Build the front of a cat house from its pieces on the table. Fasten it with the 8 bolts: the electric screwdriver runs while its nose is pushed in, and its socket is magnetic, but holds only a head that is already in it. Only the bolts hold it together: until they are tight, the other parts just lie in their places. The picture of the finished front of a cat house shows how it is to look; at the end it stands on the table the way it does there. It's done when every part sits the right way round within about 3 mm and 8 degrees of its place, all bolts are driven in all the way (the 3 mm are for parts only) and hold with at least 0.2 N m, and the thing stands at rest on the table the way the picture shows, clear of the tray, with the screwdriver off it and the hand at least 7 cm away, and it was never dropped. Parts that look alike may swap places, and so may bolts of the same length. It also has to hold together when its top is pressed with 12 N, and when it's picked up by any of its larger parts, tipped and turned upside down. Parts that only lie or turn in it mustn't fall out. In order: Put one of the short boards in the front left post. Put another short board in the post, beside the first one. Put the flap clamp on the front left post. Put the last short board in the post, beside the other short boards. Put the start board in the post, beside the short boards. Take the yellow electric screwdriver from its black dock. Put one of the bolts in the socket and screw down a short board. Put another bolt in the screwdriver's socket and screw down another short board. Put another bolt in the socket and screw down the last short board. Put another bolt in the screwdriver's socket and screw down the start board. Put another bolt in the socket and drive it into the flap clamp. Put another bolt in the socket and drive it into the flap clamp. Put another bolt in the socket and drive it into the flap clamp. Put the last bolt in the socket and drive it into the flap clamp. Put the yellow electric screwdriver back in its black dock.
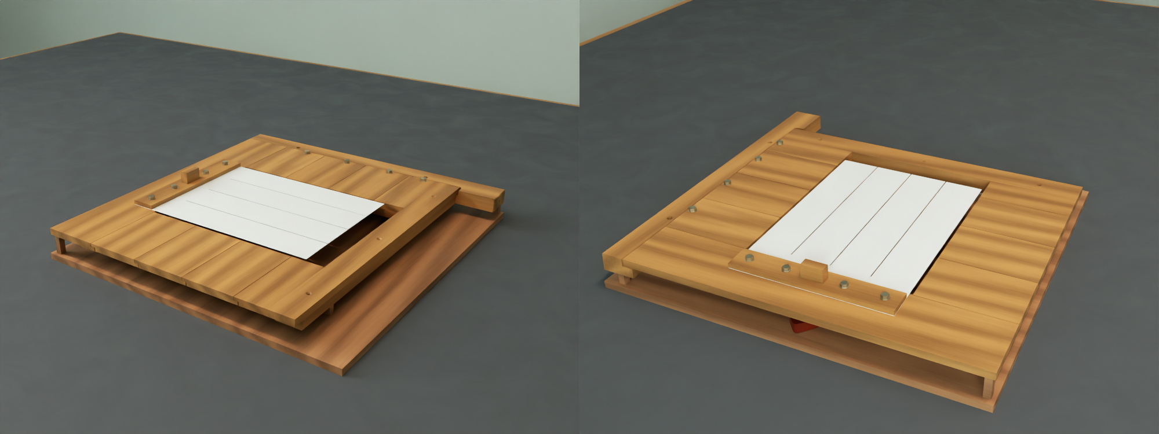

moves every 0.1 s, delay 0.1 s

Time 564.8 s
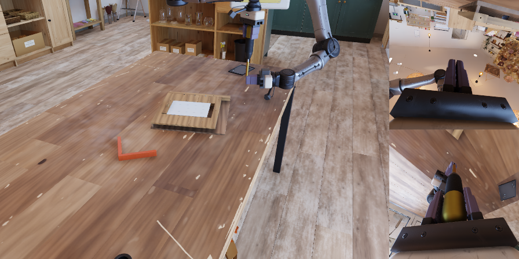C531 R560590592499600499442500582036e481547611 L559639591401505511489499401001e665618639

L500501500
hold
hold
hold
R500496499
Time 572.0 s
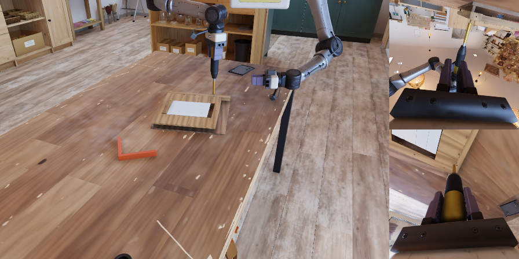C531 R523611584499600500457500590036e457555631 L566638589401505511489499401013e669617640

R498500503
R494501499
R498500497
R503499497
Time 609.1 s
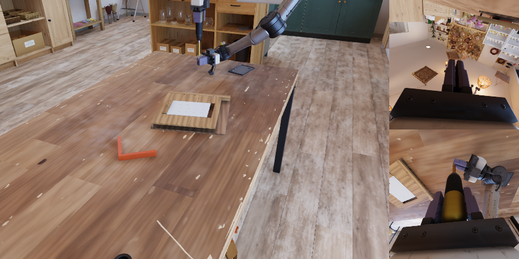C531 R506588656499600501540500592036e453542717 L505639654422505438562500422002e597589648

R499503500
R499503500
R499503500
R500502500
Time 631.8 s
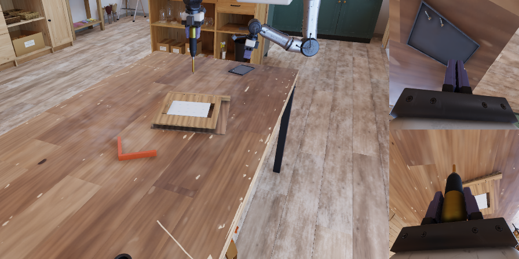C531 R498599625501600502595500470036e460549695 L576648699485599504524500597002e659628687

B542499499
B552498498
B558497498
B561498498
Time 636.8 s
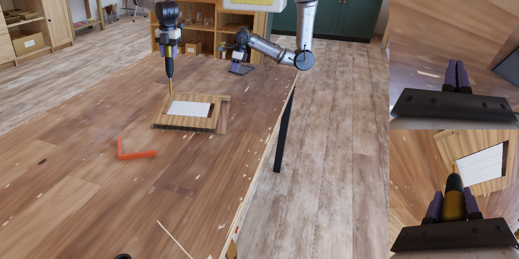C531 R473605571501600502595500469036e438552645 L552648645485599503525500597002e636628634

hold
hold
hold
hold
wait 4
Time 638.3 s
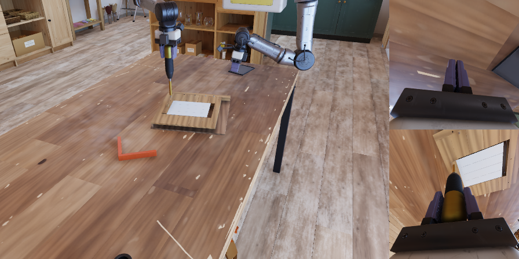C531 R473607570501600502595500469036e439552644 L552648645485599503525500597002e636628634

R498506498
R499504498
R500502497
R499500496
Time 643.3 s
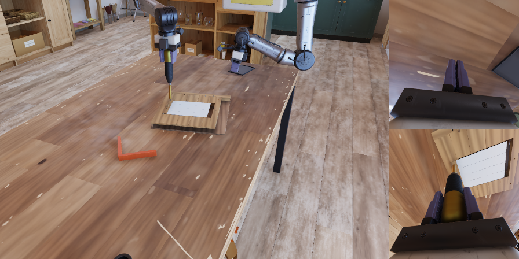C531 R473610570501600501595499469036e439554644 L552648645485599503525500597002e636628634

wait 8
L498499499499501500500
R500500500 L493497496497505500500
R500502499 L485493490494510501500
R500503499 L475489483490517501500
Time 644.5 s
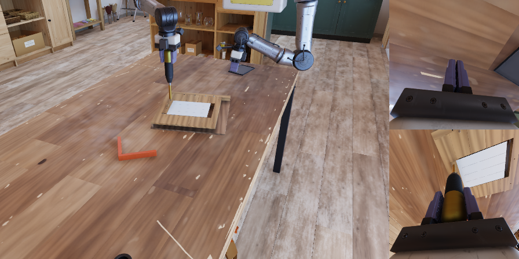C531 R473611570501600501595499469036e439555644 L549646643485599500533505594002e632628630

R500503499 L467487478486522501500
R499503499 L462487474483526500500
R500504500 L461490471481527498500
R500504500 L463494468480527497500
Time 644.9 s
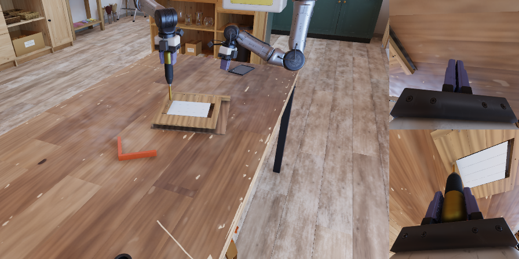C531 R473612570502600502595499469036e440555644 L534641631483597481565526572002e615623614

R500504500 L465498465480527497500
R500504500 L467501462480526496500
R500504501 L469503461480524494500
L470505461480522493500
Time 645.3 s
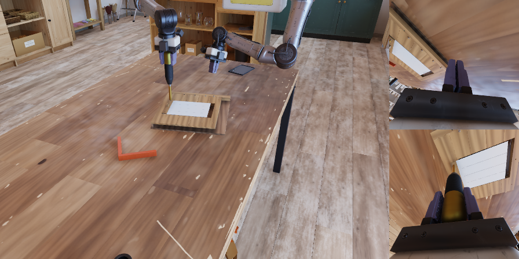C531 R473612570502600502595499469036e440555644 L519642614478589460588536531002e602611598

L472506461480521493500
L475506460480520492500
R501504500 L477505458479519492500
L479506458480517491500
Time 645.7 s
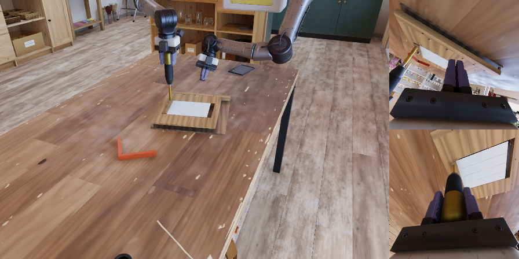C531 R473612570502600502595499469036e440555644 L508644595474576441596527492002e593600589

R501504500 L479507460480516490500
L480507462481515491500
L482507466483513492500
L488509474487509493500
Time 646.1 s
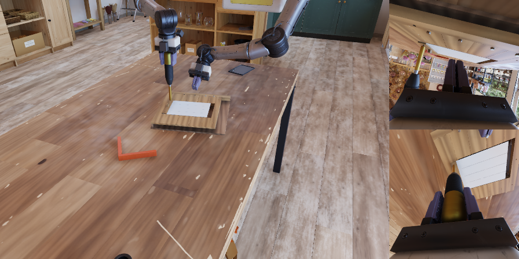C531 R473612570501600502595499469036e440555643 L499647578469561427594506465002e585593586

L492510485492505496500
R501504501 L496510495
L499508500500501500500
R500504500
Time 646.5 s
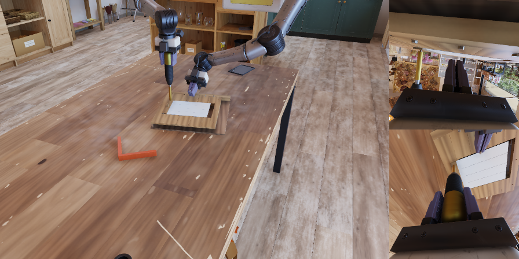C531 R473613570501600502595500469036e440556643 L496650574468557424592500460002e583593587

hold
hold
hold
R500504501
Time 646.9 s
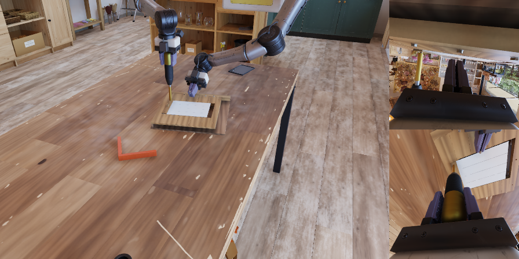C531 R473613570501600502595499469036e440556643 L496651574467557424592500460002e583593587

hold
R500504500
hold
R501504500 L500500500
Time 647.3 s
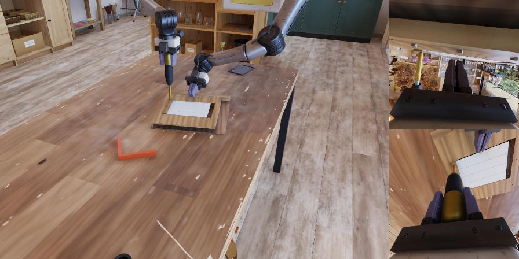C531 R473613570501600502595499469036e440556643 L496651574468557425592500460002e583593587

hold
R500504500
hold
R500504500
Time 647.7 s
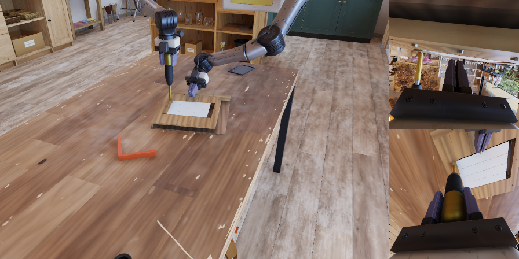C531 R473613569501600502595499469036e440556643 L496651574468557425592500460002e583593587

hold
R500504500
hold
R500504500
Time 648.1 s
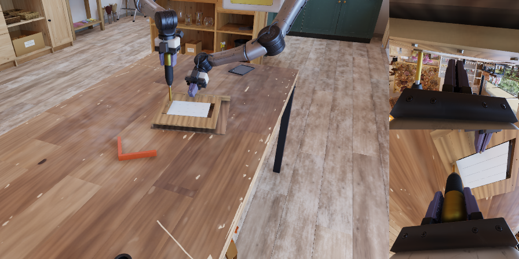C531 R473613569501600502595499469036e440556643 L496651574468557425592500460002e583593587

hold
R500504500
hold
R499504500
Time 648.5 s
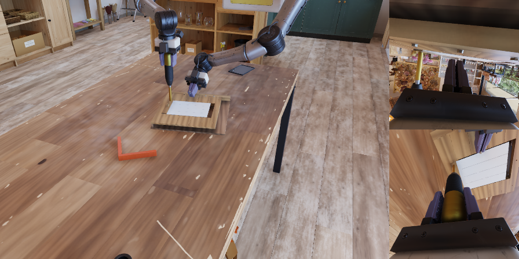C531 R473613569502600503595499469036e440556643 L496651574468557425592500460002e583593587

hold
R500505500
hold
hold
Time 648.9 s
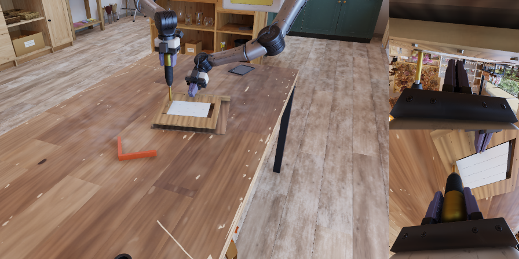C531 R473614569502600503595499469036e440556643 L496651574468557425592500460002e583593587

hold
hold
hold
hold
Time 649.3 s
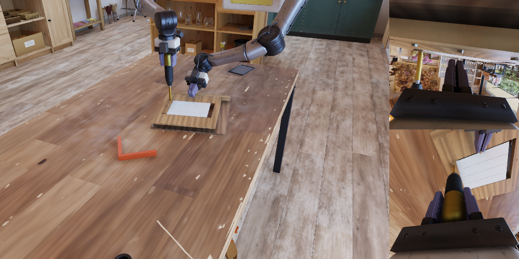C531 R473614569502600503595499469036e440556643 L496651574468557425592500460002e583593587

hold
hold
hold
hold
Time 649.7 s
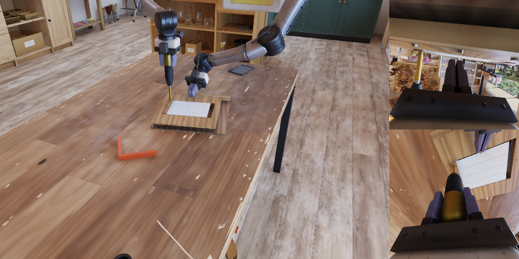C531 R473614569502600503595499469036e440556643 L496651574468557425592500460002e583593587

hold
hold
hold
hold
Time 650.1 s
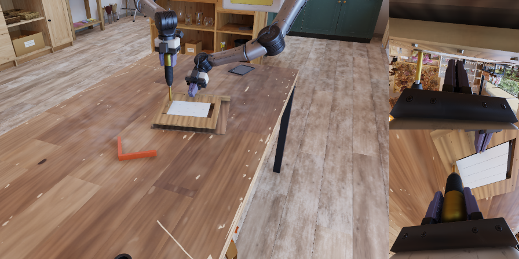C531 R473614569502600503595499469036e440556643 L496651574468557425592500460002e583593587

hold
hold
hold
hold
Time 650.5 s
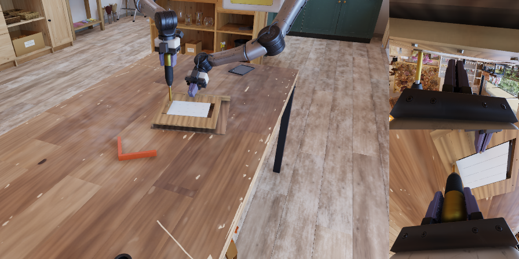C531 R473614569502600503595499469036e440556643 L496651574468557425592500460002e583593587

hold
hold
hold
hold
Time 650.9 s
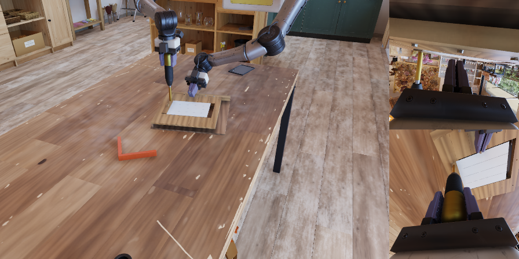C531 R473614569502600503595499469036e440556643 L496651574468557425592500460002e583593587

hold
hold
hold
hold
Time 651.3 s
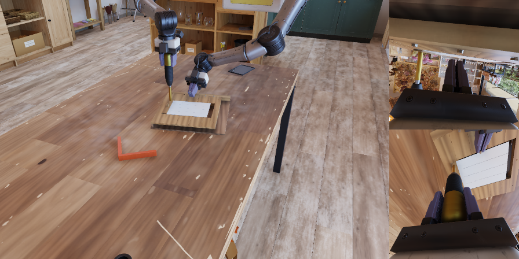C531 R473614569502600503595499469036e440556643 L496651574468557425592500460002e583593587

L500502500
L500504499
L500505500
L500506500
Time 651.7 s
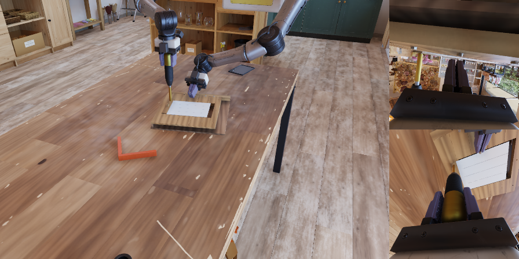C531 R473614569502600503595499469036e440556643 L496652574468557425592500460002e583593588

L501505499
L501504499
R500503500
R500501500
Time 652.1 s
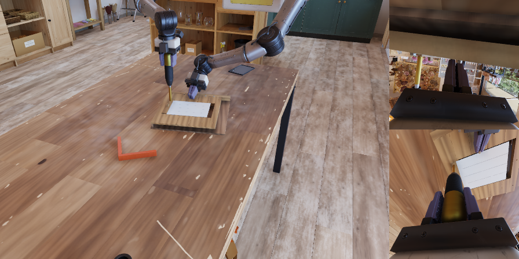C531 R473613569502600503595499469036e440556643 L496653574467557424592500460002e582594589

R500498500
R500495499
R500493499
R500489499
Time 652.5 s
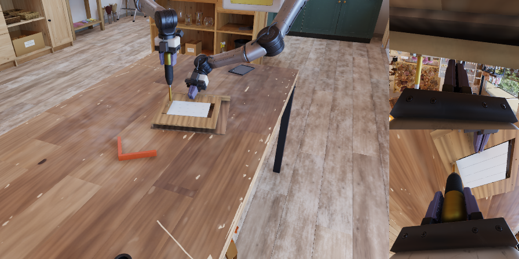C531 R473612569501600502595499469036e440555643 L496653574467557424592500460002e582594589

R500489500
R501493501
hold
R500498500
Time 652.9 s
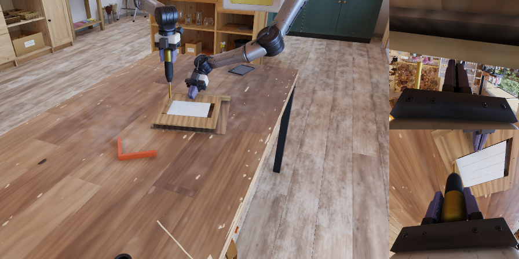C531 R473609570501600502595500469036e439554644 L496653574467557424592500460002e582594589

hold
hold
hold
hold
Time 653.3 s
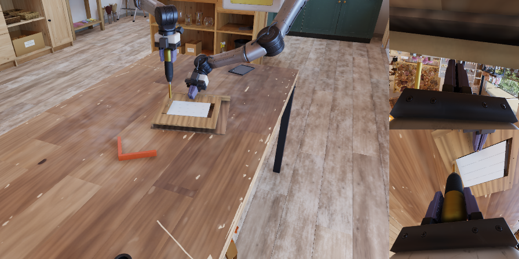C531 R473609570501600502595499469036e439554644 L496653574467557424592500460002e582594589

hold
hold
hold
hold
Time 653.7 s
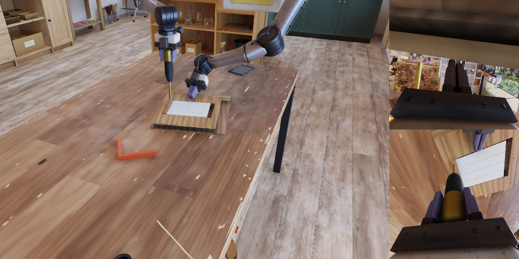C531 R473609570501600502595499469036e439554644 L496653574467557424592500460002e582594589

hold
hold
hold
hold
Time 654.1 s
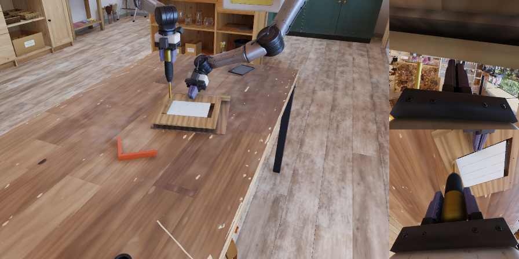C531 R473609570501600502595499469036e439554644 L496653574467557424592500460002e582594589

hold
hold
hold
hold
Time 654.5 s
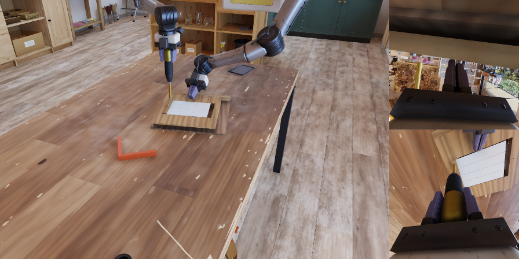C531 R473609570501600502595499469036e439554644 L496653574467557424592500460002e582594589

hold
hold
hold
hold
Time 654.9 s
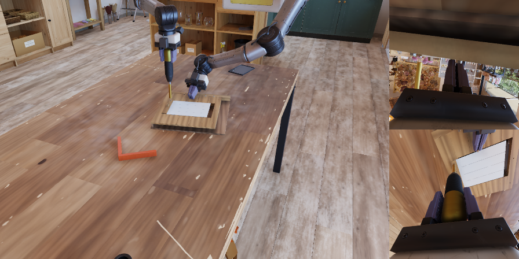C531 R473609570501600502595499469036e439554644 L496653574467557424592500460002e582594589

hold
hold
hold
hold
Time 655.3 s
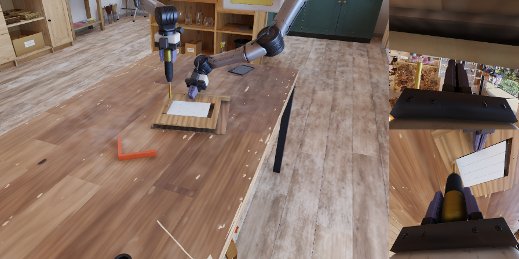C531 R473609570501600502595499469036e439554644 L496653574467557424592500460002e582594589

hold
hold
hold
hold
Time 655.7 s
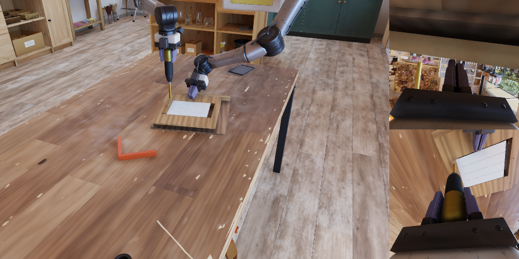C531 R473609570501600502595499469036e439554644 L496653574467557424592500460002e582594589

hold
hold
hold
hold
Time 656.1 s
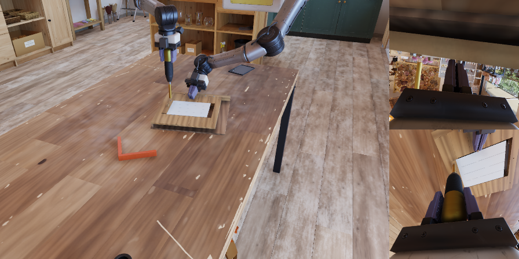C531 R473609570501600502595499469036e439554644 L496653574467557424592500460002e582594589

hold
hold
hold
hold
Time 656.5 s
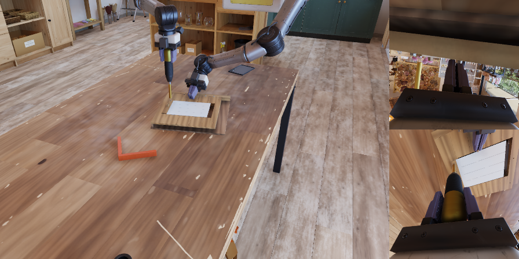C531 R473609570501600502595499469036e439554644 L496653574467557424592500460002e582594589

hold
hold
hold
hold
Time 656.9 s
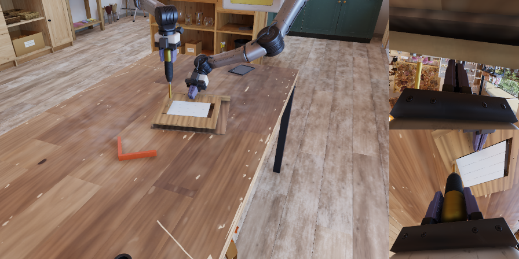C531 R473609570501600502595499469036e439554644 L496653574467557424592500460002e582594589

hold
hold
hold
hold
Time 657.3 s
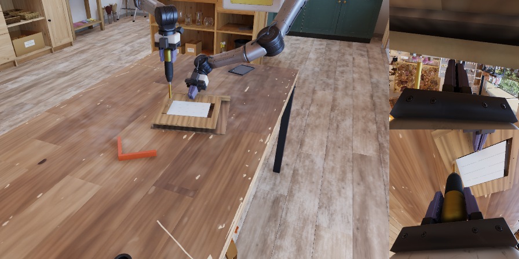C531 R473609570501600502595499469036e439554644 L496653574467557424592500460002e582594589

hold
hold
hold
hold
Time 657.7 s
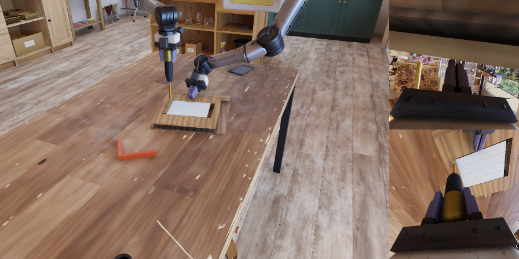C531 R473609570501600502595499469036e439554644 L496653574467557424592500460002e582594589

hold
hold
hold
hold
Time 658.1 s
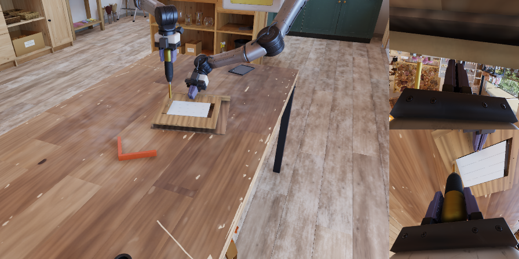C531 R473609570501600502595499469036e439554644 L496653574467557424592500460002e582594589

hold
hold
hold
hold
